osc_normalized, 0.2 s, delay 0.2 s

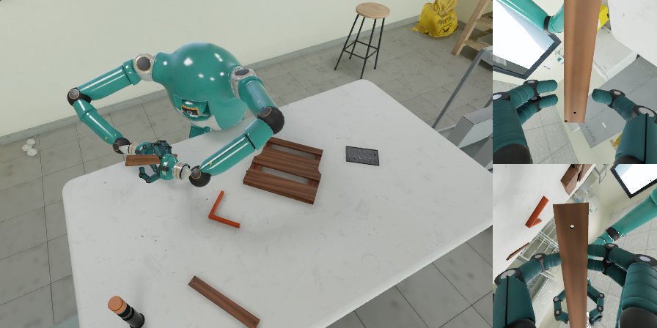R 429 17 139, 4 100 3, -71 1 70, 30, tips 0 -25 129, 12 22 130, -12 22 130. L 554 2 265, -6 -100 -6, 71 0 -71, 46, tips 0 32 129, 12 -31 131, -12 -31 131. Base. Camera 1091 580 1065, -61 -21 -77, -31 95 -1

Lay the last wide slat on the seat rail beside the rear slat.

[0.000, 0.000, 0.076, 0.000, 0.000, 0.000, 0.76, 0.000, 0.000, 0.000, 0.000, 0.000, 0.000, 0.000, 0.000, 0.000, -0.025, 0.182, -0.031, 0.103, -0.139, -0.024, 0.27, 0.000, 0.000, 0.000, 0.000, 0.000, 0.000, 0.000, 0.000, 0.000, 0.000, 0.000, 0.000]
